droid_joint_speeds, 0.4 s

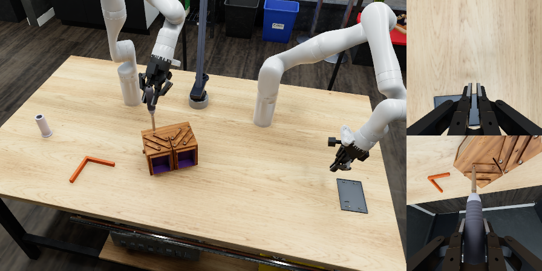R joints 33 9 -36 112 52 66 74, 393 -85 321, 64 -15 -75, 23 97 0, 29. L joints -79 49 -48 94 23 64 118, 365 622 103, 0 -30 -95, -100 2 -1, 8. Camera 1250 296 1046, -69 -15 -70, -22 98 1

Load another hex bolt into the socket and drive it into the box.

[0.00, 0.00, 0.00, 0.00, 0.00, 0.00, 0.00, 1.00, 0.13, -0.06, 0.31, 0.13, 0.47, -0.49, -0.17, 0.89]
